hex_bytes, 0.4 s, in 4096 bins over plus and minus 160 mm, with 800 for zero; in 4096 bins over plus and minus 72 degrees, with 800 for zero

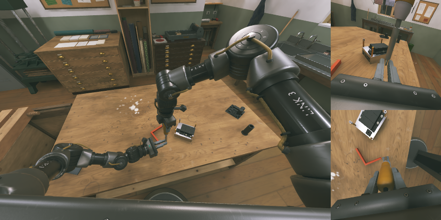R 3 512 328, -1 100 0, 47 0 -88, 34. L -5 690 325, 89 15 43, 44 0 -90, 11. Base. Camera 800, 0 75 66, 100 0 0

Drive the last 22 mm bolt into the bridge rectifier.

8157F67DC7FF80081CFFF7EC7E26B180F7E57A9E69800800800
